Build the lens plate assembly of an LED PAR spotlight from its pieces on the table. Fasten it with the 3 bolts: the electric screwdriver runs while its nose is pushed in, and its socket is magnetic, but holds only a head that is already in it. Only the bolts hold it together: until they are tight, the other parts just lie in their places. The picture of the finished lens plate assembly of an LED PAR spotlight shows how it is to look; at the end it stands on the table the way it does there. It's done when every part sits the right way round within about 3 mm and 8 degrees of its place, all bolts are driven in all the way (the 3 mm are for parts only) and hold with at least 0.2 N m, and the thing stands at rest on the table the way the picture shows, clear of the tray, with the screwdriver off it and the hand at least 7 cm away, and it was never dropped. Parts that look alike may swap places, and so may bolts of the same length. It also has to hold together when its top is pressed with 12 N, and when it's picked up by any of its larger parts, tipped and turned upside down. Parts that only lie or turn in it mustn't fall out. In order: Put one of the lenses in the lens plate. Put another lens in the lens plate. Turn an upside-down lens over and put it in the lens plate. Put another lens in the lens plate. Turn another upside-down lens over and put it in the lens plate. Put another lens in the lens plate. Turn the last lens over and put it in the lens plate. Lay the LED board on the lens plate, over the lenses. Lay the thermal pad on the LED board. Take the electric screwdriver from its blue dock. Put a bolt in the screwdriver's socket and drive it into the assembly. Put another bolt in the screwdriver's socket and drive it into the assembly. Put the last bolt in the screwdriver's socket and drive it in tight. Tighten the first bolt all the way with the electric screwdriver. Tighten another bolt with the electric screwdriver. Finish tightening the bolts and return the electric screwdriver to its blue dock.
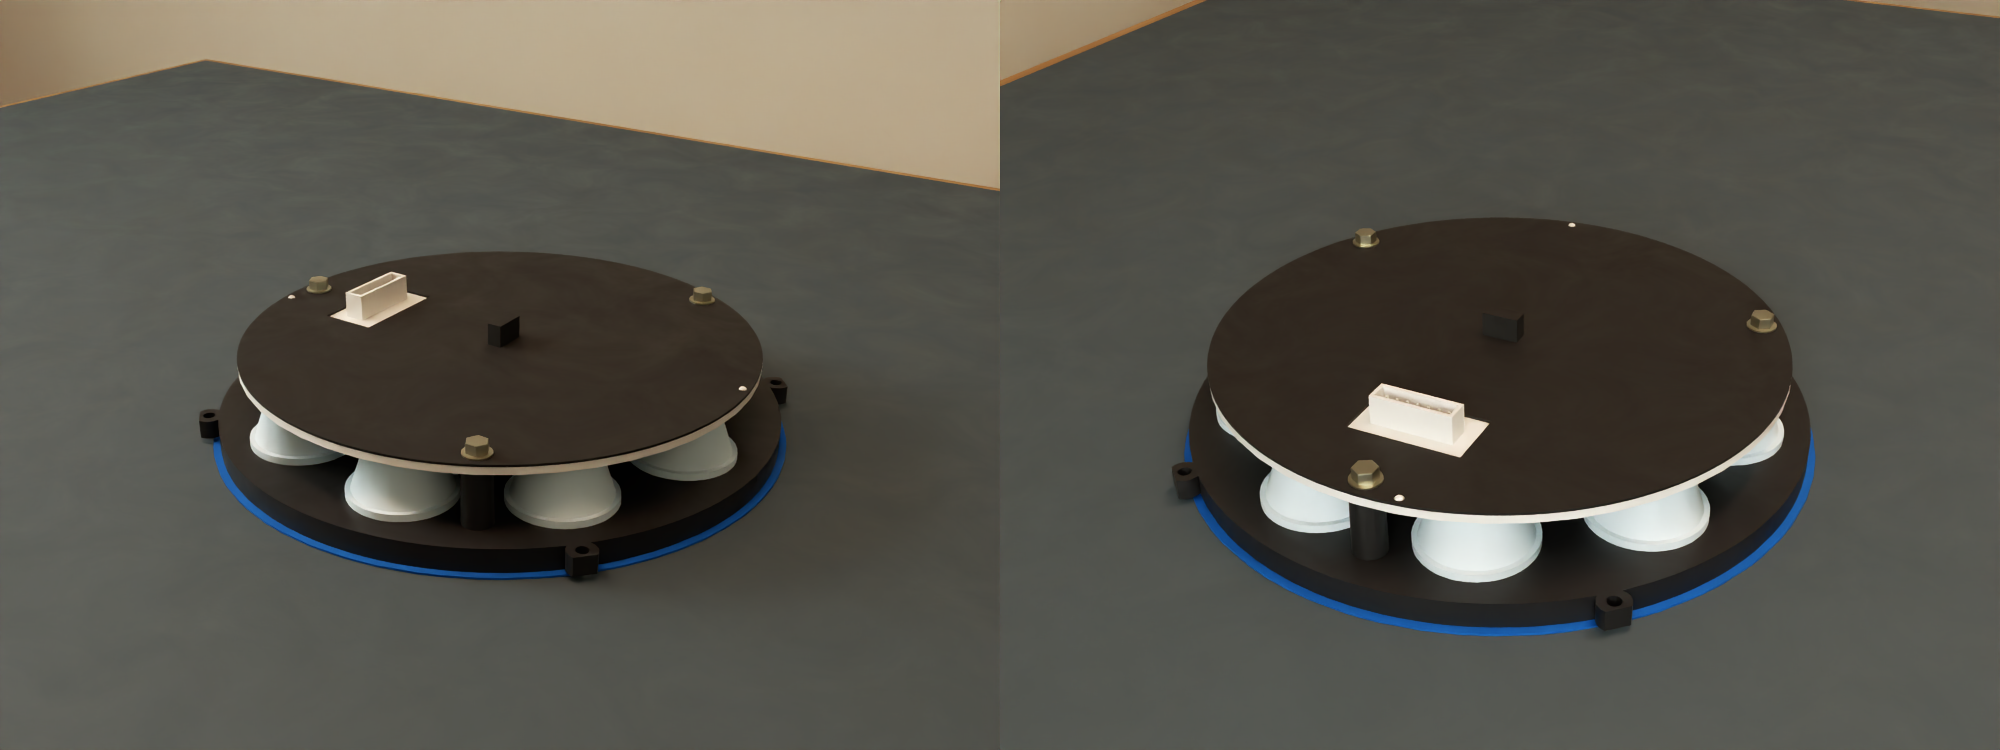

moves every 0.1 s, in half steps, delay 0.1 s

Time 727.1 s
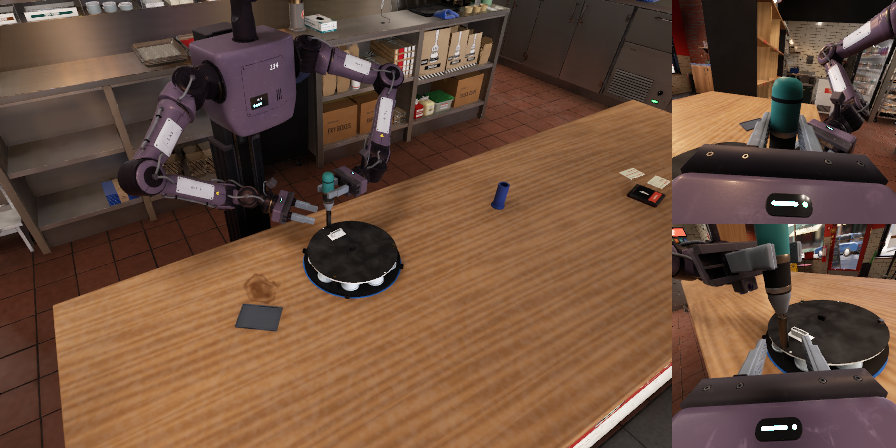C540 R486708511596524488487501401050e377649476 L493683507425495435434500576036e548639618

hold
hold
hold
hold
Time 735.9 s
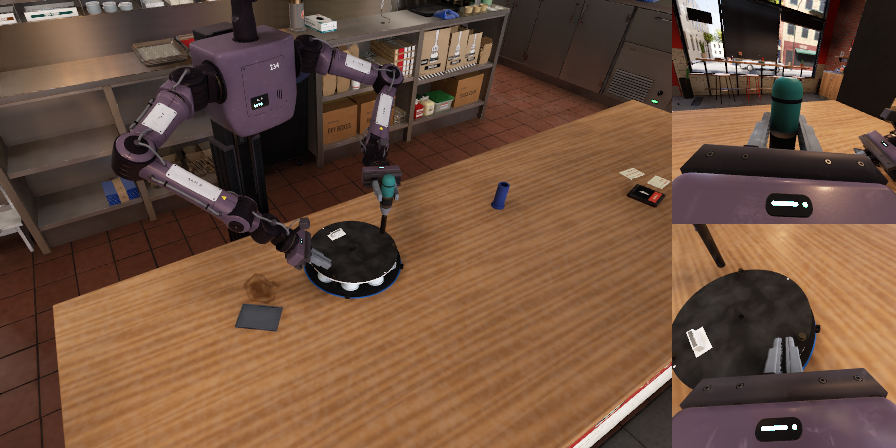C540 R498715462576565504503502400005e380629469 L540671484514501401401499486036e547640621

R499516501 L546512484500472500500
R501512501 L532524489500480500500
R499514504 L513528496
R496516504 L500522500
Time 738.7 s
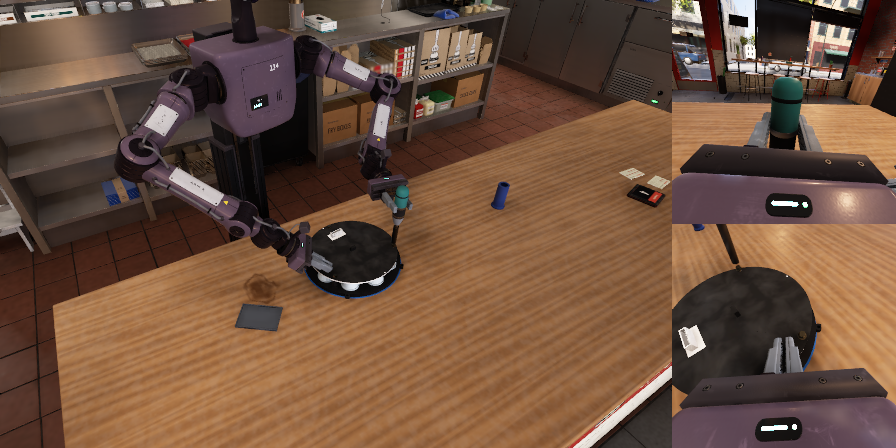C540 R498718462577563504503502400005e382631469 L549677480532502405405499468036e545646613

hold
L500500503
L503506503
L503512503
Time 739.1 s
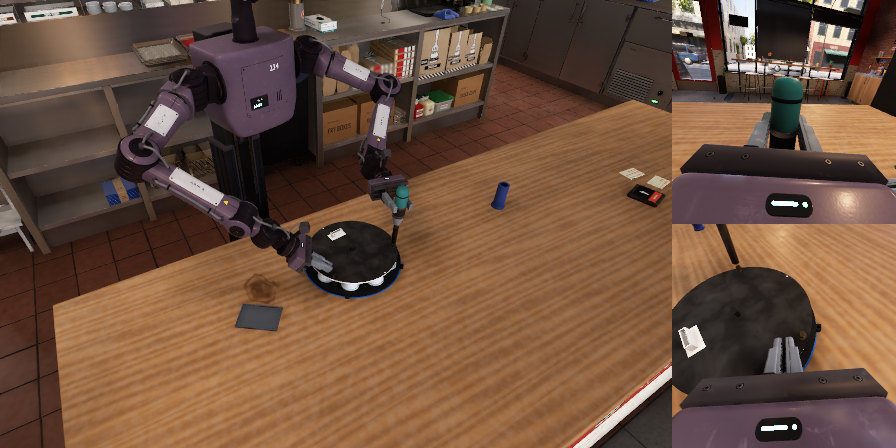C540 R498718462577563504503502400005e382631469 L549678480532502405405499468036e545646613

L501512501
L499510501
L499510501
L499512501501500499500
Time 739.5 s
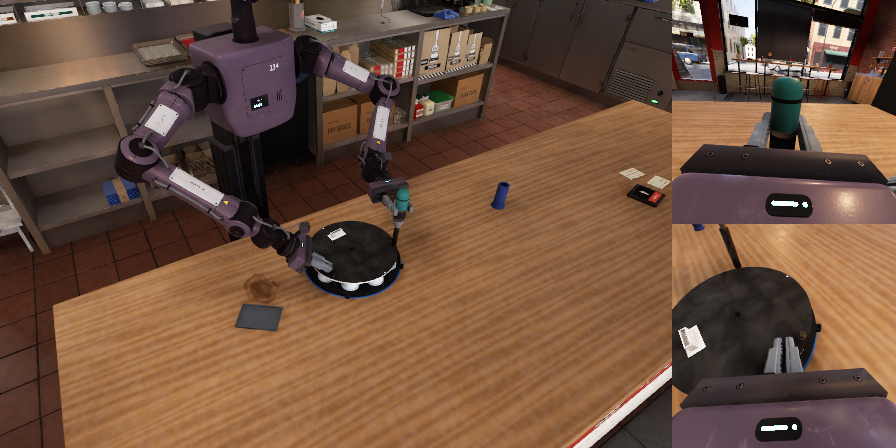C540 R498718462577563504503502400005e382631469 L550680480532501405405499468036e545647613

L499512501
hold
hold
L500508506499500499500
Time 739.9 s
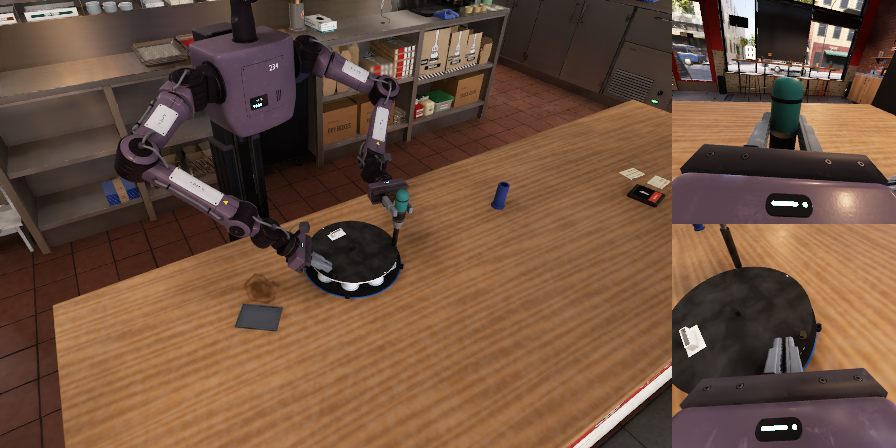C540 R498718462577563504503502400005e382631469 L549681480532501405405499468035e544647612

L497504509494500497500
L496504510493498496500
L496502510493500496500
L496502510494500497500
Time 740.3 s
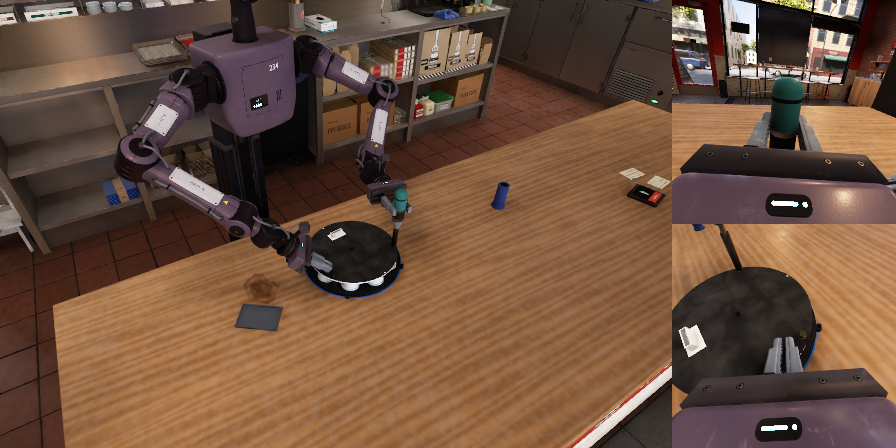C540 R498718462577563504503502400005e382631469 L549681482533497406405500467036e544649613

hold
hold
L500504500500500500500
hold
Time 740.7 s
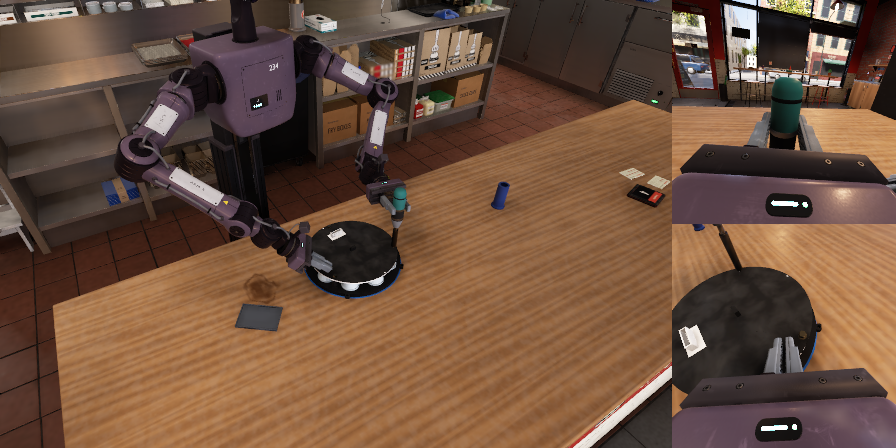C540 R498718462577563504503502400004e382631469 L549681483532494406405500467036e543650613

hold
hold
hold
hold
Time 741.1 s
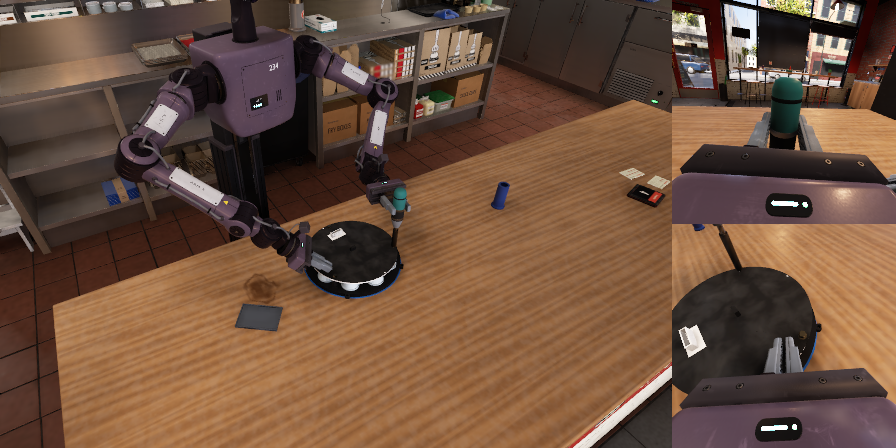C540 R498718462577563504503502400004e382631469 L549681483532495406405499467036e543650613

hold
hold
hold
hold
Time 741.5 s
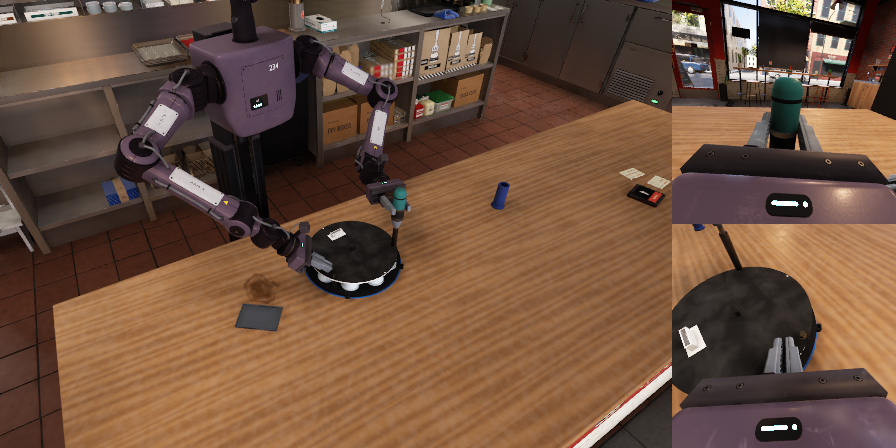C540 R498718462577563504503502400004e382631469 L549681483532495406405499467036e543650613

hold
hold
hold
hold
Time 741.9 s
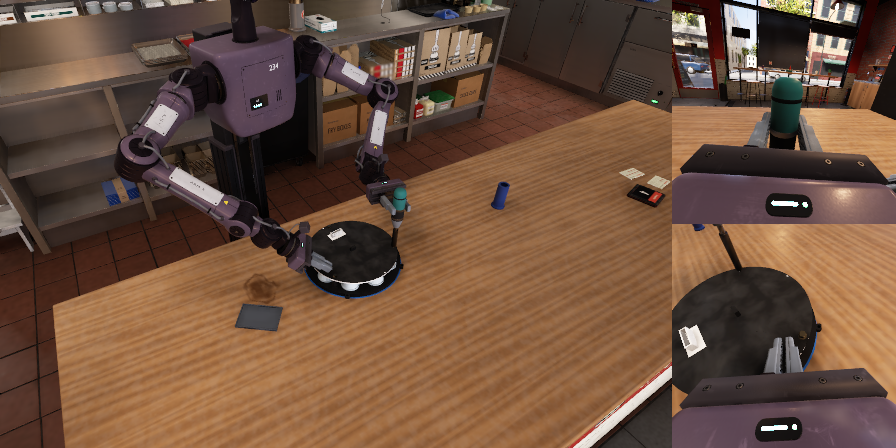C540 R498718462577563504503502400004e382631469 L549681483532495406405499467036e543650613

L499506501
L499510501
L499512501
hold
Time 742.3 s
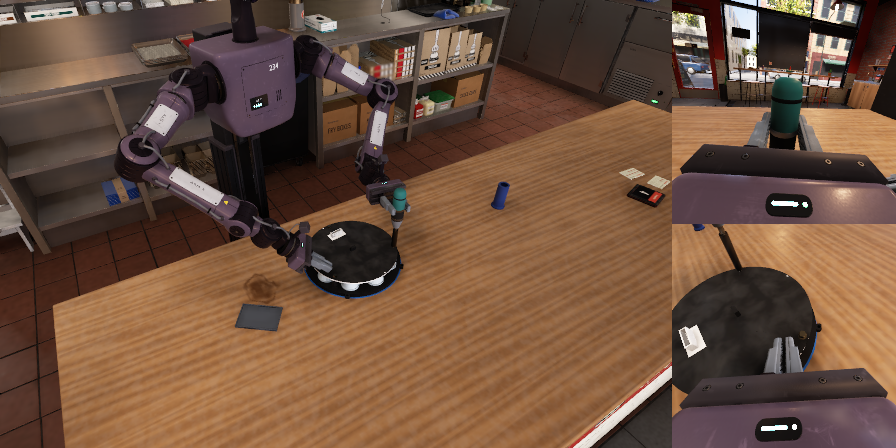C540 R498718462577563504503502400005e382631469 L549681483533494406405500467036e543650613

L500510500
L500510500
hold
hold
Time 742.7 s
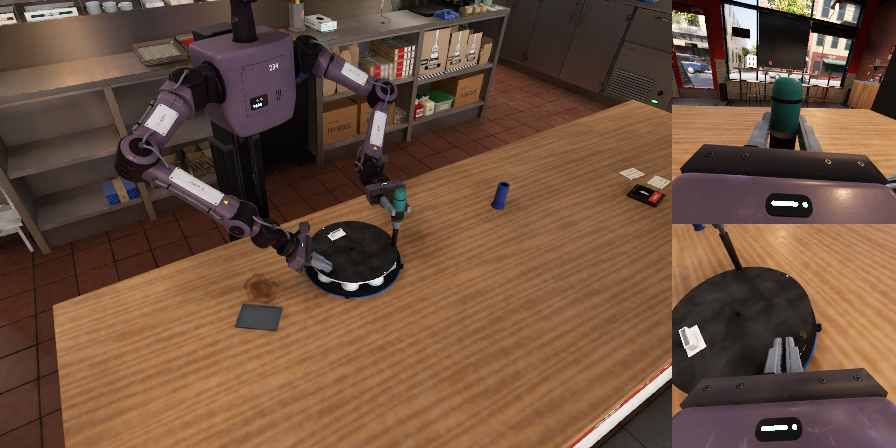C540 R498718462577563504503502400005e382631469 L549682483533494406405499467036e543650613

L500510500
hold
hold
hold
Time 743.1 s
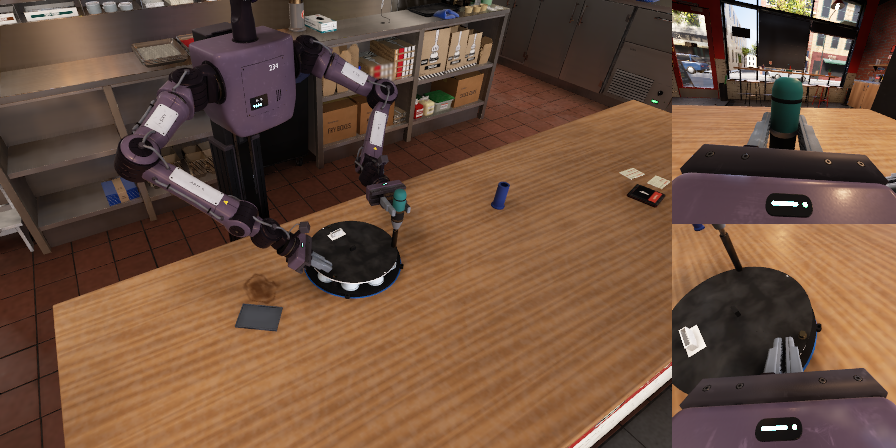C540 R498718462577563504503502400005e382631469 L549682483533495406405499467036e543651613

L499510501
hold
hold
L500510500
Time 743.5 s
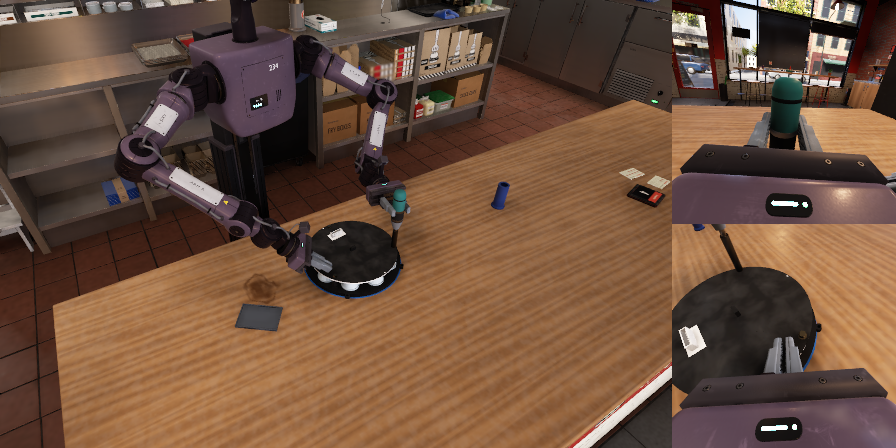C540 R498718462577563504503502400005e382631469 L549682483533494406405500467036e543651612

hold
hold
hold
hold
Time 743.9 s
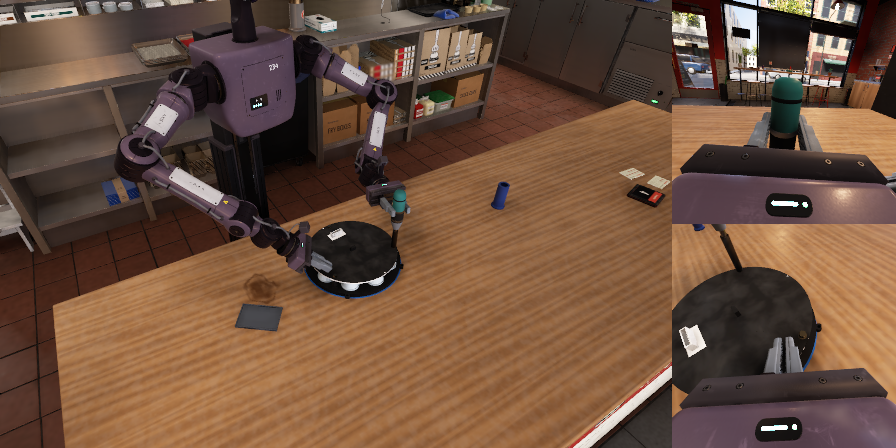C540 R498718462577563504503502400005e382631469 L549682483533494406405500467036e543651612

hold
hold
hold
hold
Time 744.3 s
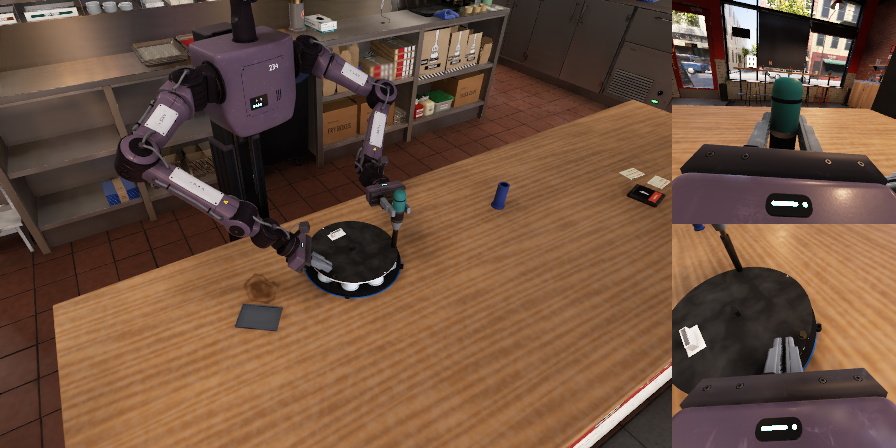C540 R498718462577563504503502400005e383631469 L549682483533494406405500467036e543651612

hold
hold
hold
hold
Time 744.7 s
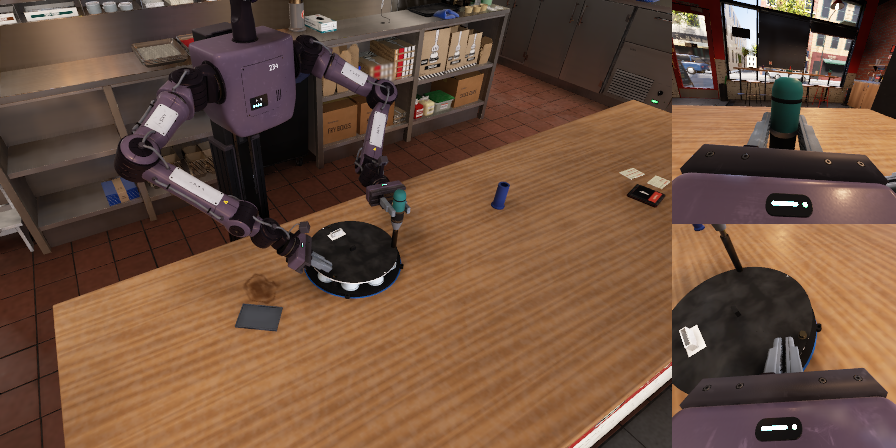C540 R498718462577563504503502400005e383631469 L549682483533494406405500467036e543651612

hold
hold
hold
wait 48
R494510503 L500506500
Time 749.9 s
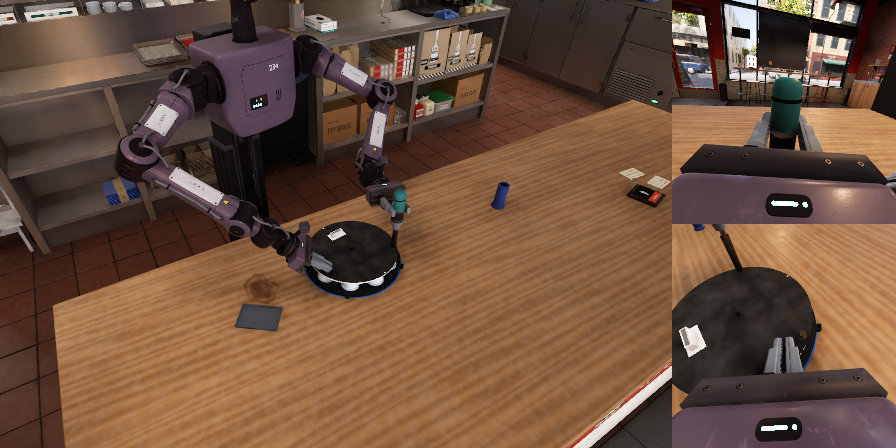C540 R498718462577563504503502400005e382631469 L549682483533494406405500467036e543651612

R494494503 L500498500
R489472497 L501488501
R480442489 L500478503
R460436478 L491464497499502499500e507480496
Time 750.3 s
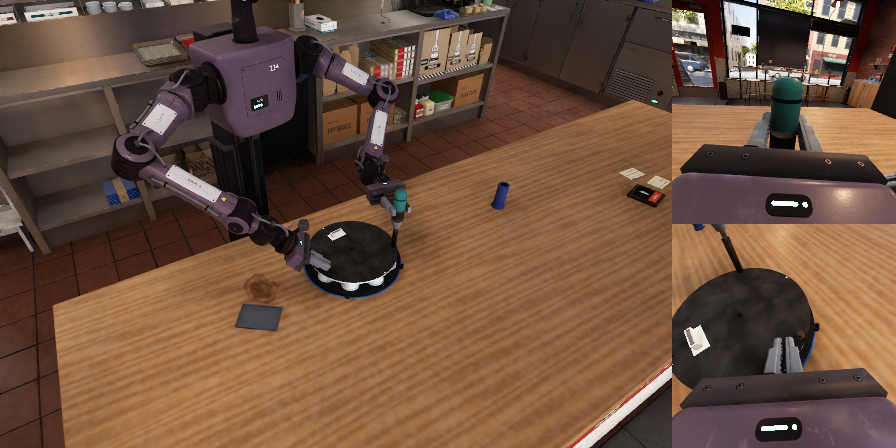C540 R497714461576565504503502400005e380629469 L549682482532496405405499468036e544650613

R436454463 L474442486499508499500
R418474449 L453450471499514499500
R414480445 L431474453501520499500
R417480445 L415490441503526500500
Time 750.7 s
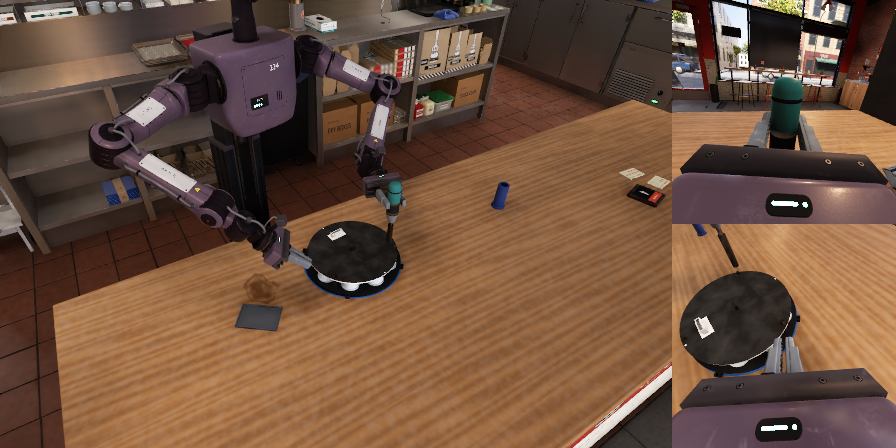C540 R482705452576565504503502400005e367623473 L542672478525495403403500475036e545646612

R418480446 L414494439503526500500
R420480448 L415496441504526501500e488494441
R424480452 L414494442504528501500
R437482462 L414492442503528500500
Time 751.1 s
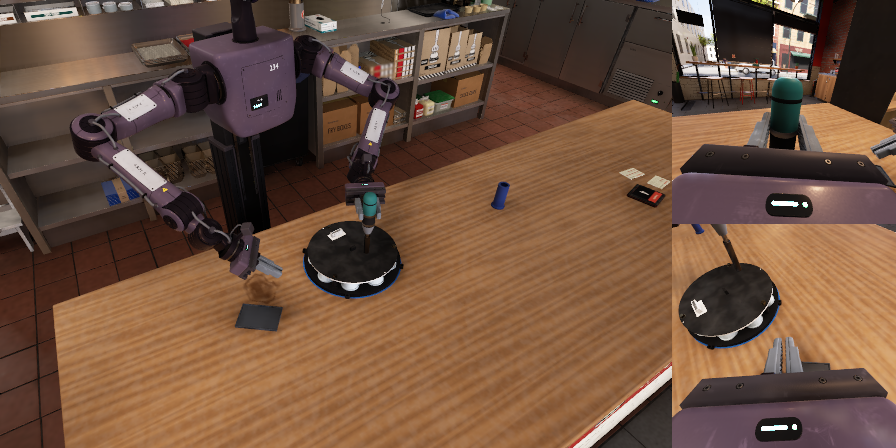C540 R464701440576565504503502400005e356621478 L522672463505498400400500495036e543645601

R456488474 L413492444503526500500
R476494485 L420498448503524500500
R490496496 L434512459503520500500
L457524475503514500500
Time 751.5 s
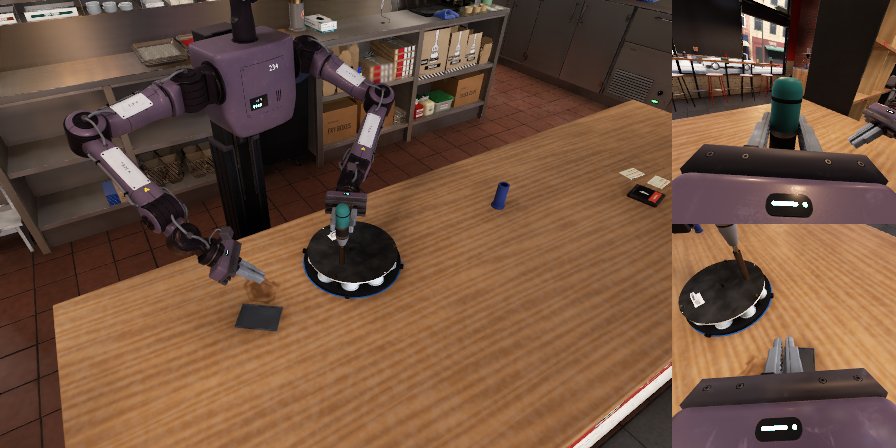C540 R455699434576565504503502400005e352620481 L504672450486501401401500514036e538645588

L480528492500506500500
L497522503
hold
L501500504
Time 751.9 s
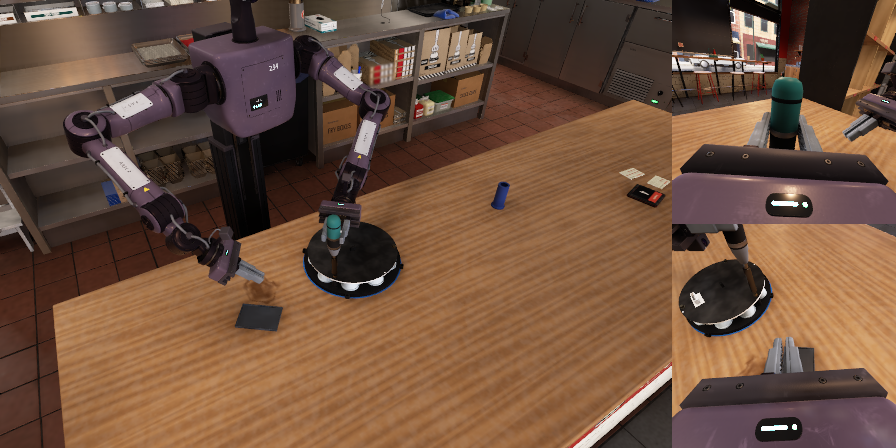C540 R455698434576565504503502400005e351620481 L500677448481501402402500519036e534647584

hold
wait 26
R500498503
L499498504
L500504506
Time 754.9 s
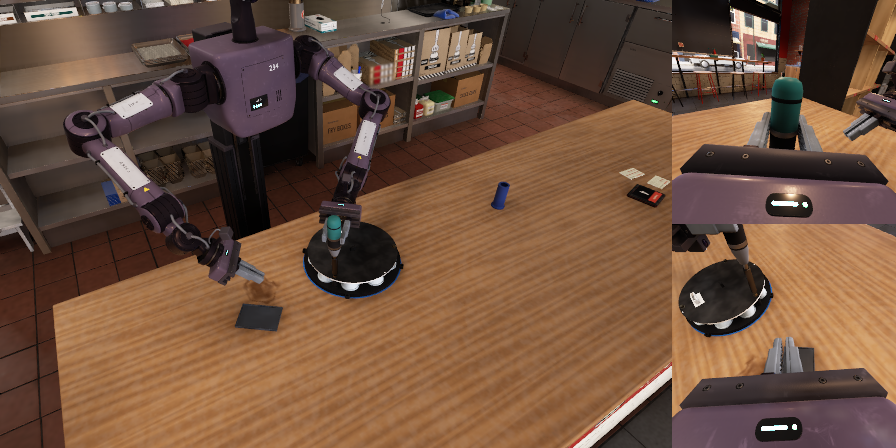C540 R455699434576565504503502400005e352620481 L500678448481501402402500519036e534648584

L501510504
L501510504
L499508504
L499510504
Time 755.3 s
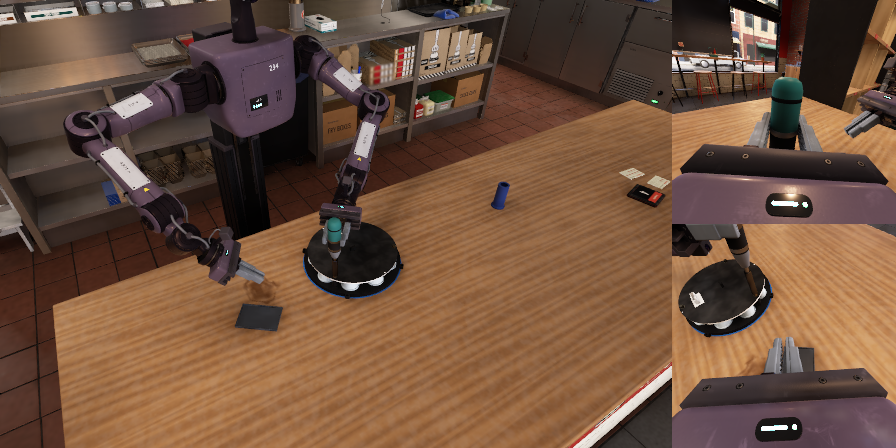C540 R455699434576565504503502400005e352620481 L501680448481501402402500519036e533649584

L501510504
L500504503
L500504503
hold
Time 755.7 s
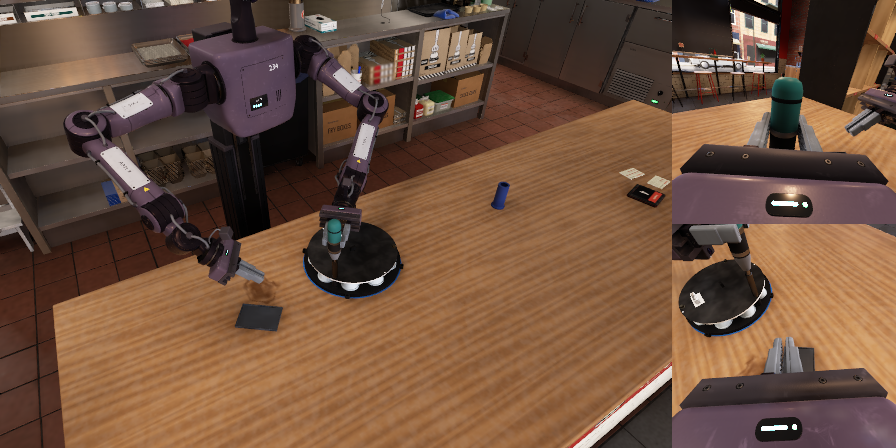C540 R455698434576565504503502400005e352620481 L501681448481500402402500519036e532650583

L500504506500500500500
L502502510496500501500
L500502514493500502500
L500500514493500502500
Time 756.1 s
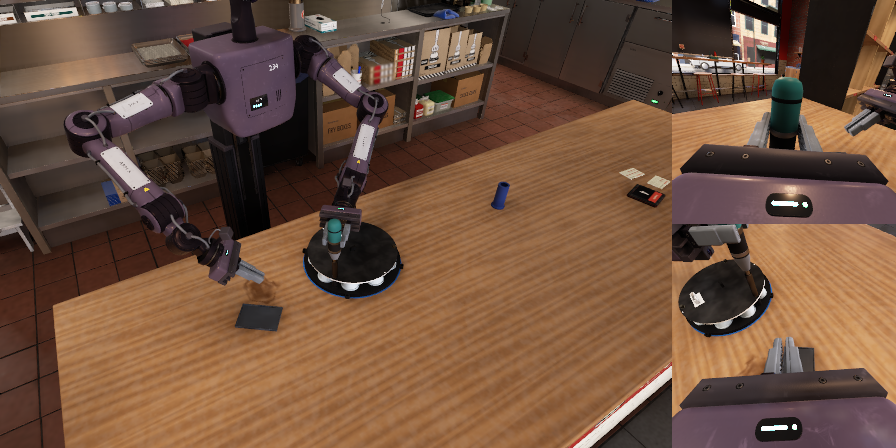C540 R455699434576565504503502400005e352620481 L501681449481499402402500519036e532651584

L500502511493500502500
L500502508
hold
hold
